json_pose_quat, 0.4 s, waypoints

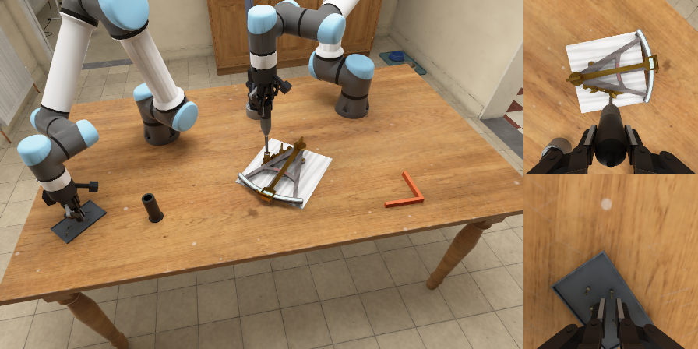R 475 -662 804, 1 -2 -100, 98 18 1, 13. L 326 -18 1018, 0 1 -100, 64 -77 -1, 37. Camera 1204 -166 1625, -69 10 -72, 17 98 -3
{"right": {"position": [0.475, -0.662, 0.804], "rotation": [0.012, 0.640, 0.768, -0.006], "gripper": 0.013}, "left": {"position": [0.326, -0.018, 1.018], "rotation": [0.005, -0.940, -0.341, -0.002], "gripper": 0.037}}

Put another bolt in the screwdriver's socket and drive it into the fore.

{"left": {"position": [0.330, -0.021, 1.015], "rotation": [0.005, -0.940, -0.341, -0.001], "gripper": 0.027}}
